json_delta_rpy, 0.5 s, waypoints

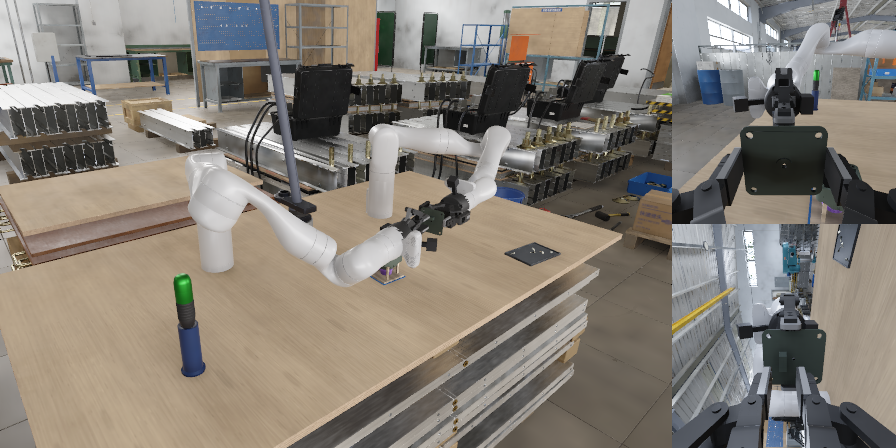R 485 52 172, -21 98 1, 0 1 -100, 22. L 470 121 166, 21 -98 0, -98 -21 0, 68. Camera 1219 -855 645, -71 59 -38, 64 77 1

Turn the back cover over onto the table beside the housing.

{"right": {"position": {"x": -5.4, "y": 28.3, "z": 0.9}, "rotation": {"roll": -0.8, "pitch": 0.1, "yaw": -0.1}}, "left": {"position": {"x": -0.3, "y": 0.1, "z": -0.2}, "rotation": {"roll": 0.0, "pitch": 0.1, "yaw": 0.0}, "grip": 0.68}}
